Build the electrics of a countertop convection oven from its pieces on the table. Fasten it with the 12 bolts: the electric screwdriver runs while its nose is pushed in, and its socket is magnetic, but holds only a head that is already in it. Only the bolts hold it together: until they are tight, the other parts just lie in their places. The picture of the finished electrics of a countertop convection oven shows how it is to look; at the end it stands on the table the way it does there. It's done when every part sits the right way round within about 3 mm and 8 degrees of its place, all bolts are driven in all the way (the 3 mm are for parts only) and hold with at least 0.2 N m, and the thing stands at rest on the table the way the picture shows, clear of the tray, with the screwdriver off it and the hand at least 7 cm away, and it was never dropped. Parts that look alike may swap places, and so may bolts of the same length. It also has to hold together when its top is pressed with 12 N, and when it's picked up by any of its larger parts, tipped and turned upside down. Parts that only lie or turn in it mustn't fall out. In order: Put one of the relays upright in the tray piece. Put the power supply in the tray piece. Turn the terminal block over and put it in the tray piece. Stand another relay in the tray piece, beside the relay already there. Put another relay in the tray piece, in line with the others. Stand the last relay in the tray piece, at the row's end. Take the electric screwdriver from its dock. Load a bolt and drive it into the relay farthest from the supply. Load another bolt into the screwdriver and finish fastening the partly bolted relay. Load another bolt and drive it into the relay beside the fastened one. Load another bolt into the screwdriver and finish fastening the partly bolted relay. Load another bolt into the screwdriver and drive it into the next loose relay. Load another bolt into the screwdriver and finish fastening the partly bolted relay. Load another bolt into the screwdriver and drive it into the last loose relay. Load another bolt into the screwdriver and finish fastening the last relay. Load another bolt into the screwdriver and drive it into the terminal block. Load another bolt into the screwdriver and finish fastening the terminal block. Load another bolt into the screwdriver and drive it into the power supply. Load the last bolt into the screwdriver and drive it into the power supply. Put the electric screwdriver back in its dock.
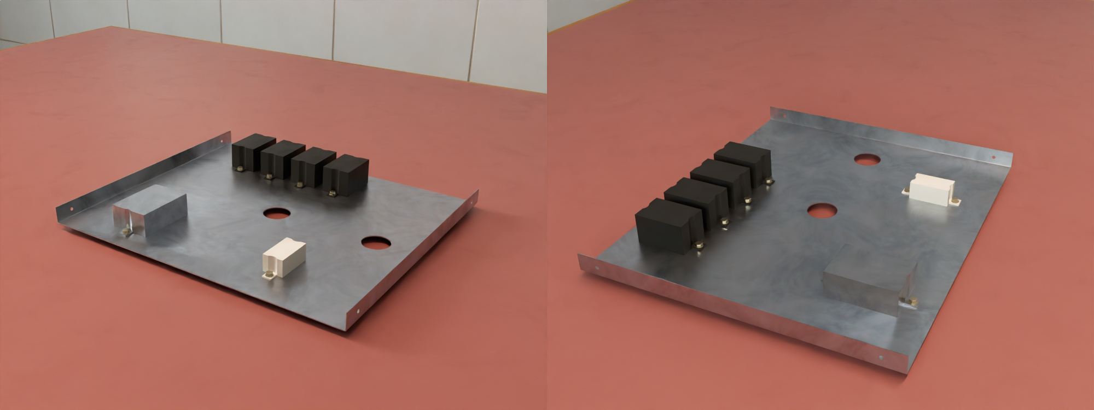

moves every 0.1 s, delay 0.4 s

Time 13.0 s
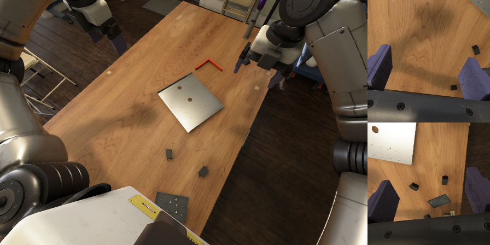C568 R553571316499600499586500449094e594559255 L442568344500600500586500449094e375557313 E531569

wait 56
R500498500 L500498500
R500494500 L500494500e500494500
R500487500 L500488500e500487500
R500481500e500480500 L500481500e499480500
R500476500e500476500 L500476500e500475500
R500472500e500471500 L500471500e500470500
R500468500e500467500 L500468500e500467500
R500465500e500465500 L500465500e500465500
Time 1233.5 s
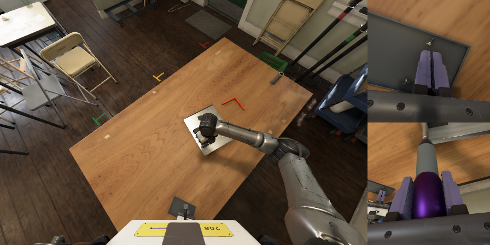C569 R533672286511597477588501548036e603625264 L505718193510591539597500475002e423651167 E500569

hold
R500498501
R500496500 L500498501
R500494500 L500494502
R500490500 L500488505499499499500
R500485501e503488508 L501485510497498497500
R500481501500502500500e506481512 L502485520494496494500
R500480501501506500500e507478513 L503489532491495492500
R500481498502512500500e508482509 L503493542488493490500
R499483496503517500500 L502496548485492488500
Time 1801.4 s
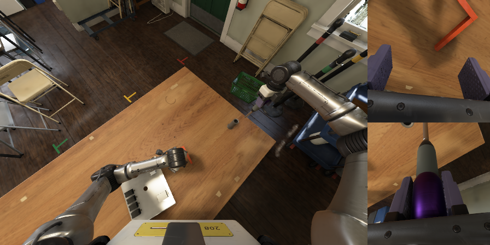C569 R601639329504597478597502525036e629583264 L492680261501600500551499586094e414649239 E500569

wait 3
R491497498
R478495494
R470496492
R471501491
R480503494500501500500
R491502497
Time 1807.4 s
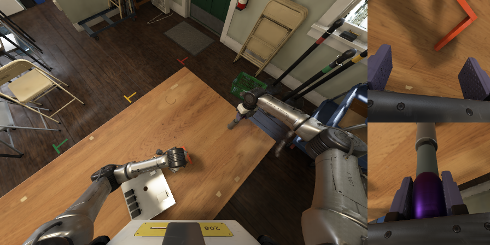C569 R588674325503598479597502524036e620600266 L492680261501600500551499586094e414649239 E500569

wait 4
R502502499500500499530
hold
hold
hold
R499500500
hold
hold
hold
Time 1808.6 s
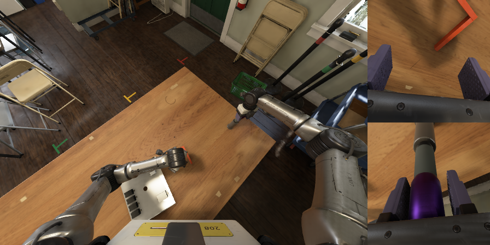C569 R589674325504598479597501524058e620600266 L492680261501600500551499586094e414649239 E500569

R500498500
R499494501
R499489503
R499482505
R499476508
R499470509
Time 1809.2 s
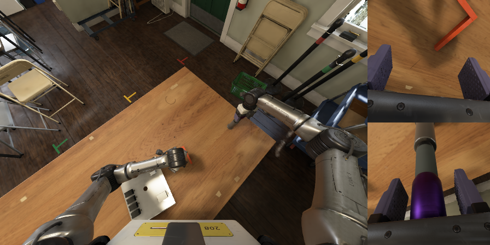C569 R588673325504598479597501524066e621599266 L492680261501600500551499586094e414649239 E500569

R499468509
R499469507e502485505
R499476504
R499483503
R499490501
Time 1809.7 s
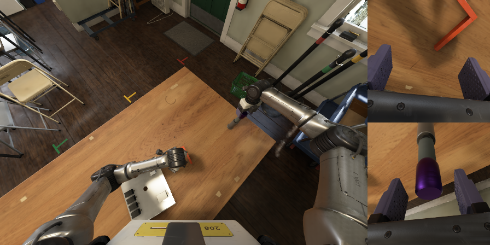C569 R588660329504598479597501524066e622594268 L492680261501600500551499586094e414649239 E500569

R499496501
hold
hold
hold
hold
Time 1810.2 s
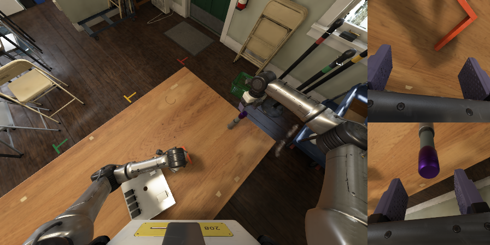C569 R587653330504598479597501524066e622591268 L492680261501600500551499586094e414649239 E500569

hold
hold
hold
hold
hold
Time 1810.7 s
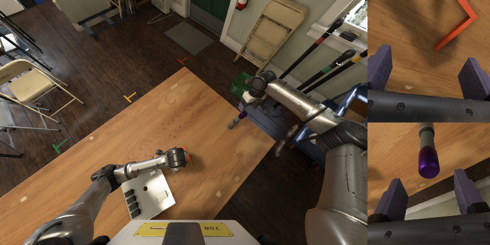C569 R587653330504598479597501524066e622591269 L492680261501600500551499586094e414649239 E500569

hold
hold
hold
hold
hold
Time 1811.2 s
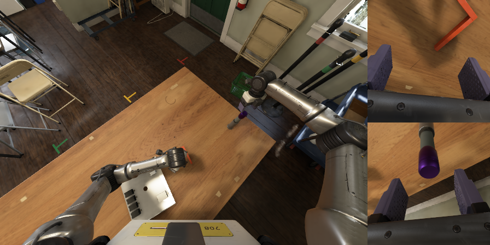C569 R587653330504598479597501524066e622591269 L492680261501600500551499586094e414649239 E500569

done
